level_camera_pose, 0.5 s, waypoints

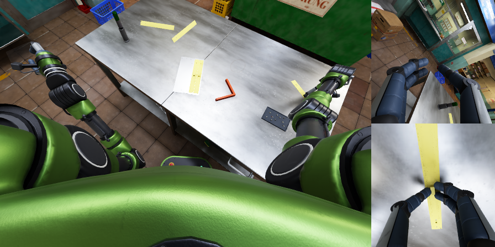R 776 701 454, 0 100 0, -94 0 -34, 5, tips 0 -12 146, 12 10 147, -12 9 147. L -571 368 412, -83 17 53, 24 -75 62, 19, tips 0 19 145, 12 -18 147, -12 -18 147. Base. Camera 1480, 0 93 36, 100 0 0
R694675364500600500406500466005t500500500i500500500m500500500 L357592353417517553524425562019t500500500i500500500m500500500 B500500500

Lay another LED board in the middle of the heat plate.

R692670362500600500405500467000t500503499i500499500m500499499 Lt500499500i500501500m500499500
